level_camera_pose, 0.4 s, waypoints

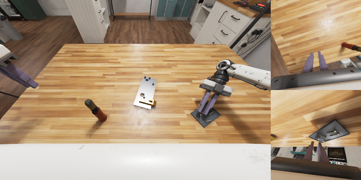R 376 481 193, -36 65 -67, 88 0 -48, 19. L -442 298 238, 0 100 0, 99 0 -14, 20. Base. Head 0 55. Camera 530, 0 82 57, 100 0 0
R594620298464565433588500452019 L389574310500600500599500486020 B500500500 E500500

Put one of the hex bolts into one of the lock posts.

R596623296468564430591500458019 L389575310
